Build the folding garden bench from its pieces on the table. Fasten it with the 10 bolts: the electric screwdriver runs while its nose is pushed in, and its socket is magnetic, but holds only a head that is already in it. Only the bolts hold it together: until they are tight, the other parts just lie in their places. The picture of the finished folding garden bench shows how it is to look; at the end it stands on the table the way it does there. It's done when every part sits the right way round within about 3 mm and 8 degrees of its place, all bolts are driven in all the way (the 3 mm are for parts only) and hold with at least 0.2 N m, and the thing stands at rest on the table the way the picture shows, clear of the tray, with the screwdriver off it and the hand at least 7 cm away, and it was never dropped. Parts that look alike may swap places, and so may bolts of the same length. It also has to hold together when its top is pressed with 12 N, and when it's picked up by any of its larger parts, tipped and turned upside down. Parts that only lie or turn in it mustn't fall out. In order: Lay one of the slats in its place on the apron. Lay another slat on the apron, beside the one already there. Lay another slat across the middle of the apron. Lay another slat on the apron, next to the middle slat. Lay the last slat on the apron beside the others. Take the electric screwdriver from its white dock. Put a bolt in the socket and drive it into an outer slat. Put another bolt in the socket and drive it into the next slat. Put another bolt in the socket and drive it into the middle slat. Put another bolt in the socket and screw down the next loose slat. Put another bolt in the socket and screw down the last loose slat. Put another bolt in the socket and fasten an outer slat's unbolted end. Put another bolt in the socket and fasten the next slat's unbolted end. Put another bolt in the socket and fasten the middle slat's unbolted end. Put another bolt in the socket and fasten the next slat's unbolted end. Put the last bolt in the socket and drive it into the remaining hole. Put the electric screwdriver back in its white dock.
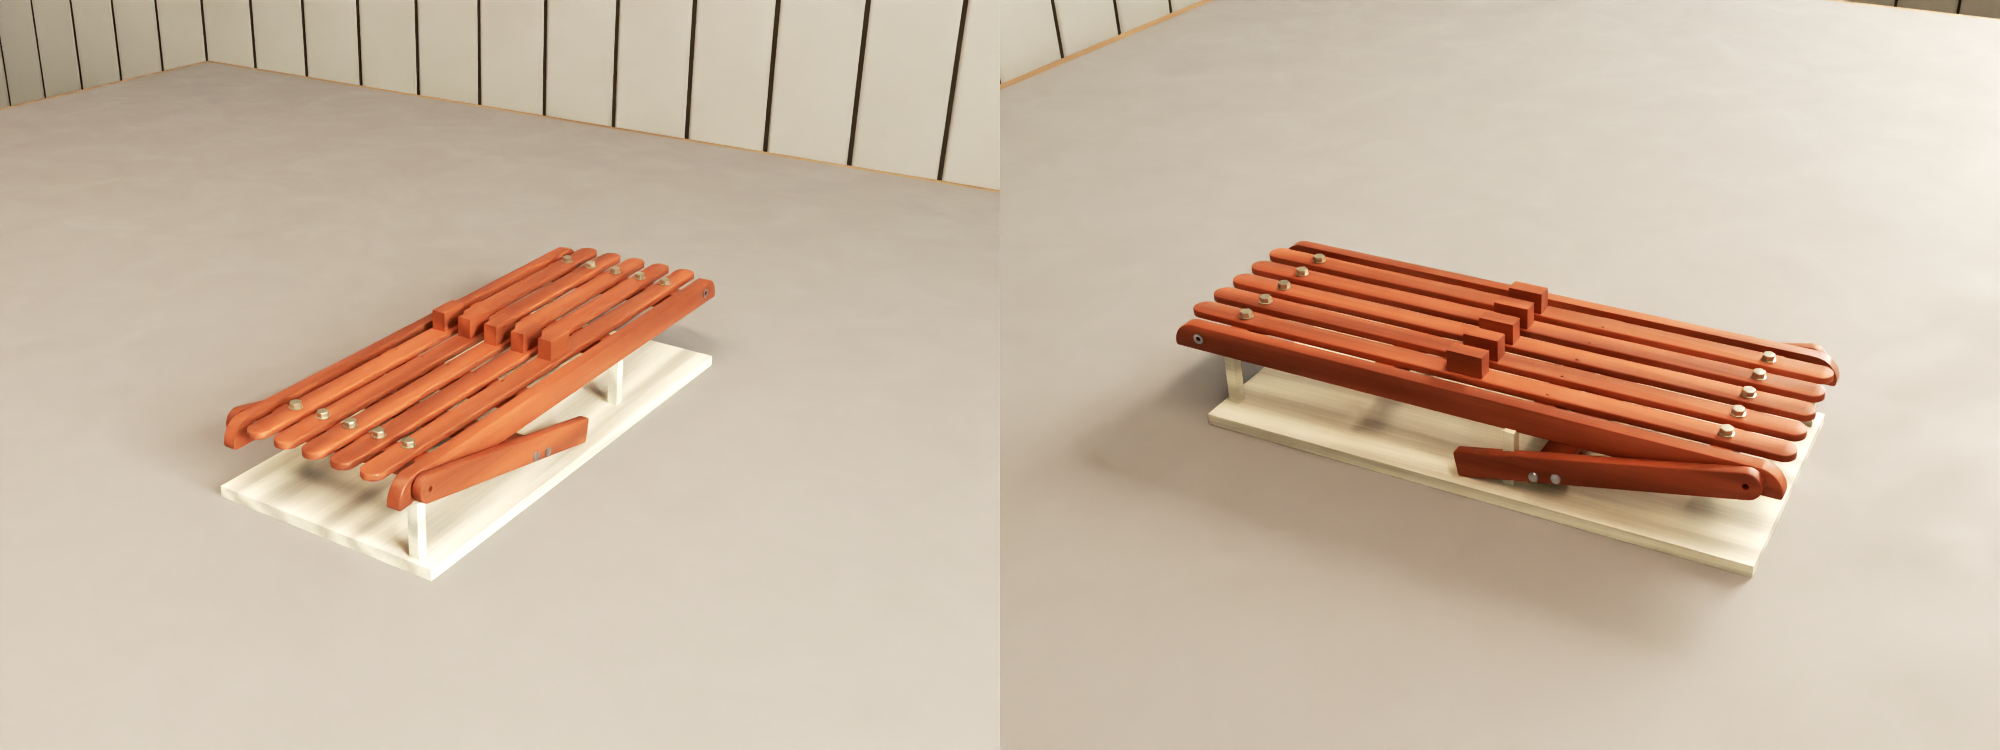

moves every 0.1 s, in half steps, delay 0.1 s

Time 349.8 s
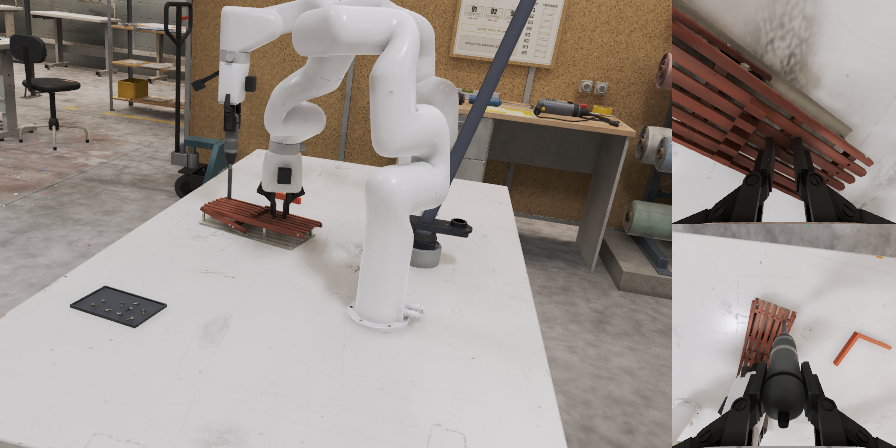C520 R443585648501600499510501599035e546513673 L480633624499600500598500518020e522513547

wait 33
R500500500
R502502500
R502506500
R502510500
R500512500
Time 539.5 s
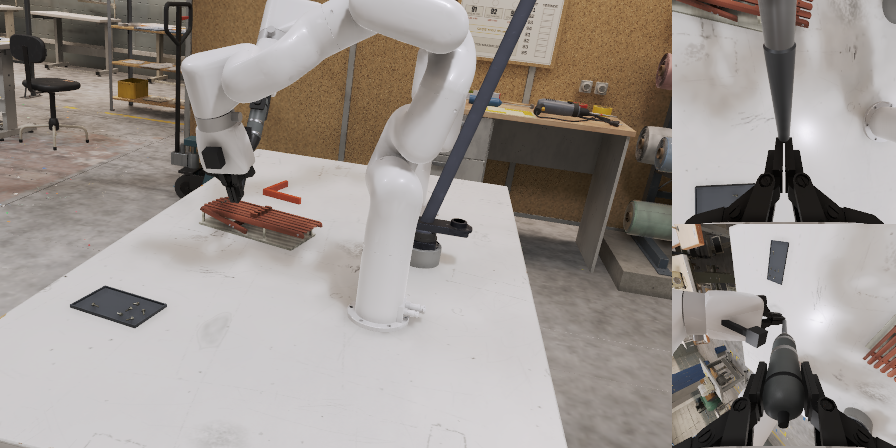C520 R466562588493576435508565575035e563508680 L461600551523594525594485470002e548508527

L498498502498514488500
R500500500 L498498502500516488500
hold
L500498502500496502500
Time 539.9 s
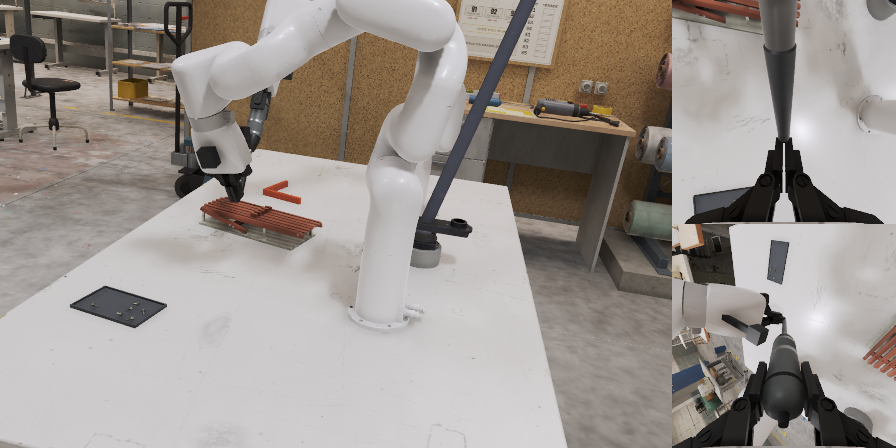C520 R466562588493576435508565576035e563508680 L461600552532592523590479462002e541507527

L502496502502486512500
L502496500502482516500
L502498498502480516500e556508513
L504498499502480516500
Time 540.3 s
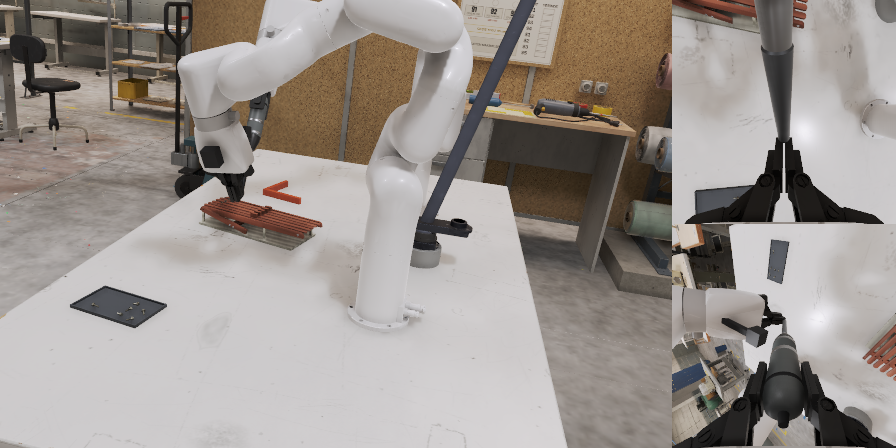C520 R466562589493576435508565575035e563508680 L461600552522594526595486470002e550508528

L504498499502482514500
hold
hold
L500498500500500502500
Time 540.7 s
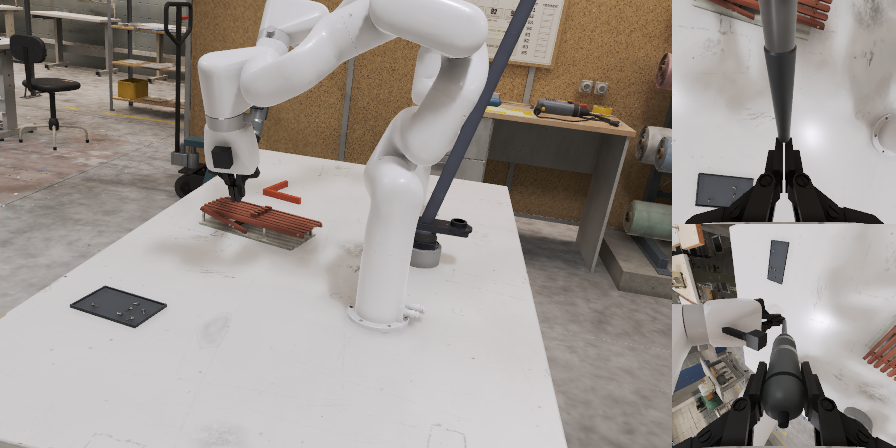C520 R466562589493576435508565575035e563508680 L462600552512595528598494480002e557509529

hold
hold
hold
hold
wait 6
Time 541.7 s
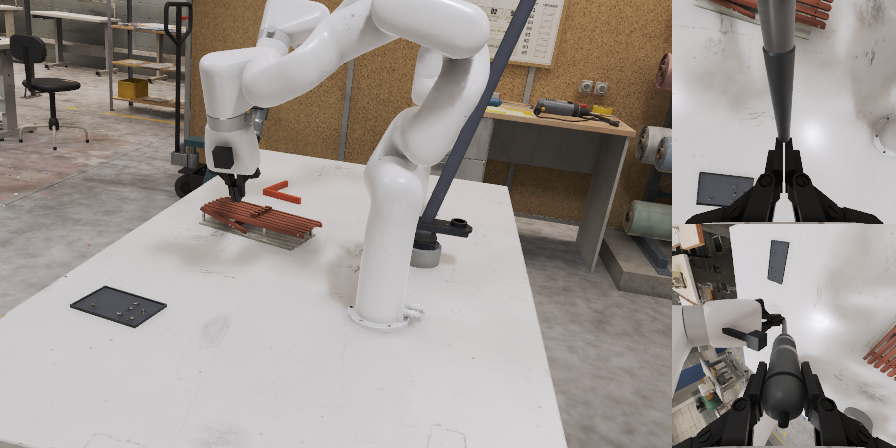C520 R466562589493576435508565575035e563508680 L462600551511595528598494480002e557509529

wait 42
L500500502500500500504
hold
L500500500
R500496500
R499490504
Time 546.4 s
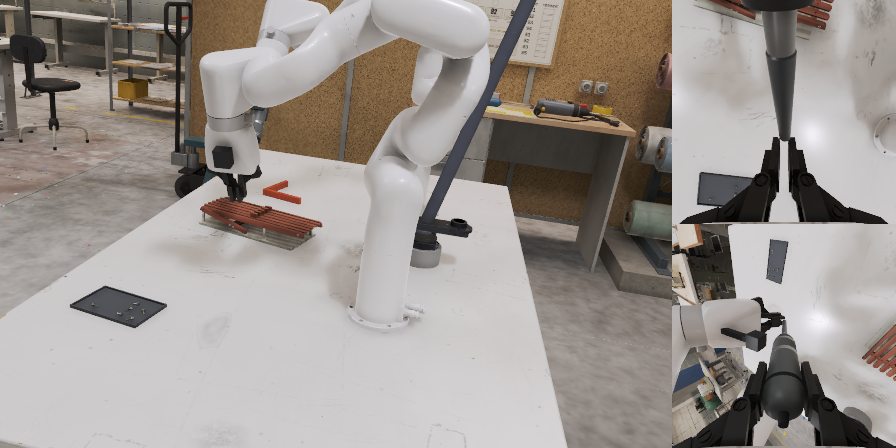C520 R467563588494576436508565576035e563508680 L462600552511595528598495480010e557509529

R494482519502500500500
R491478538508500499500
R478474560516500500500 L500504500
R468478573524500499500 L500506498
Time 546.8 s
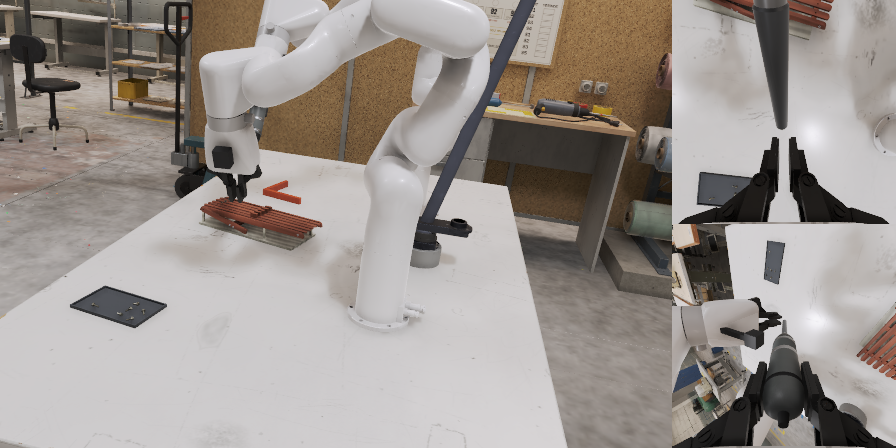C520 R465559595494580441508560580035e563508681 L462600552511595528598495480010e557509529

R454492589532502496500 L502518502498500500500
R444506594534500495500 L506530511494500503510
R438518595536500495500 L512542533488498504500
R436526591536500495500 L513542555485498506500
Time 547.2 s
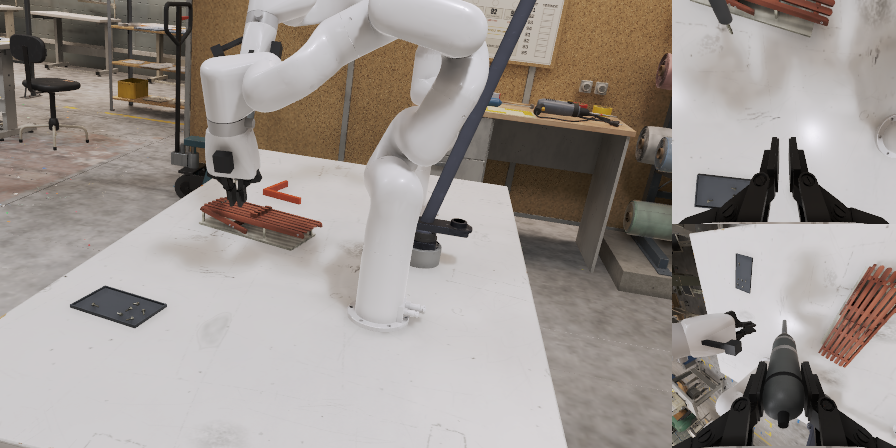C520 R454559614496592462510538592035e555509677 L463606554510597524598495481018e557509529

R437536585536500495500 L519538580481498509500
R440548581536500495500e445526463 L521530594481498509500
R449556568534500497500 L520524604481498509500
R459558554530500498500 L520520604481496509500
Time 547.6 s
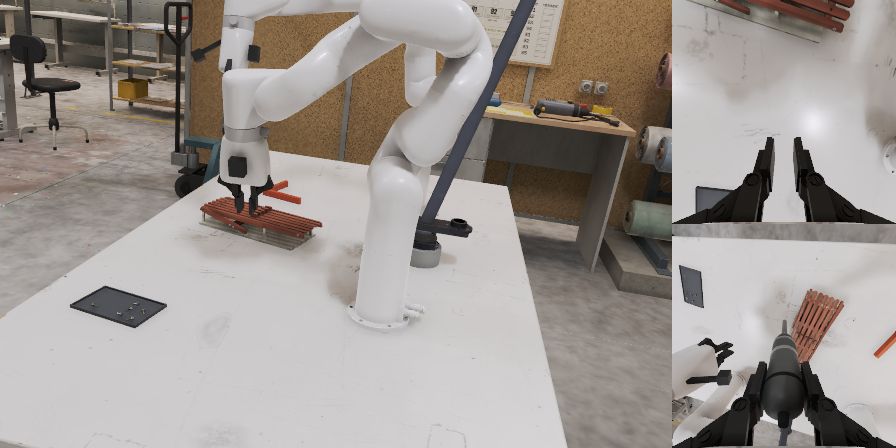C520 R441569631499599487511513599035e544514670 L467613573505599511598497483020e555509531

R474552534522500497500 L522520606483498508500
R485542520514500498500 L520520606487498506500
R493522507 L520524602492498503500
R498512500 L520528604498498502500
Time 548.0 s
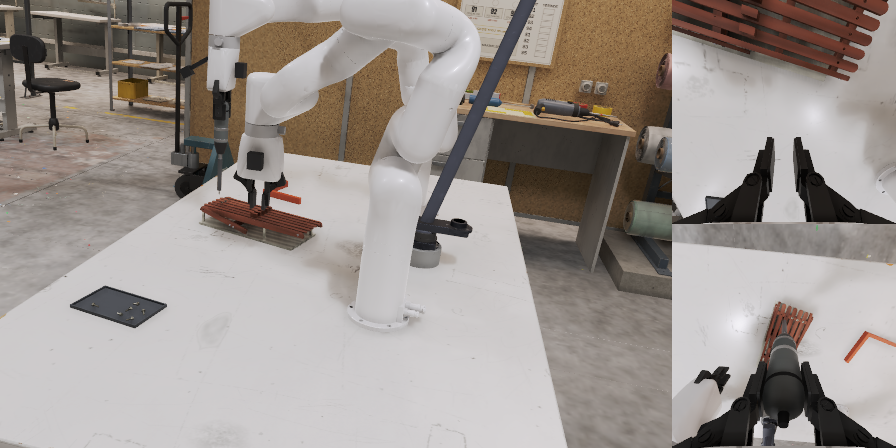C520 R437577636500600498511502599035e540517668 L471617595501600500599499485020e542508533

R500504500502500500500 L519536592500496502500
L515544579
L512548561
L507540537
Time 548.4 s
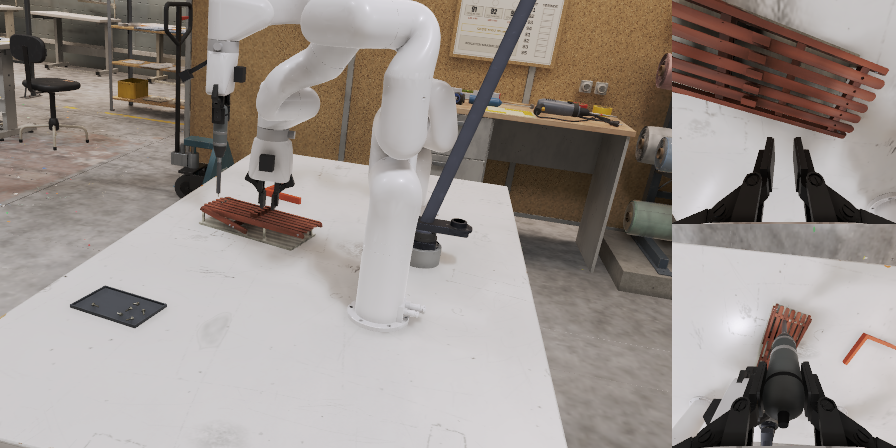C520 R437578636500600499511501599035e540517667 L475625611500600500599500486020e521510535

L500528518
L501516506
L498510500
L500512498
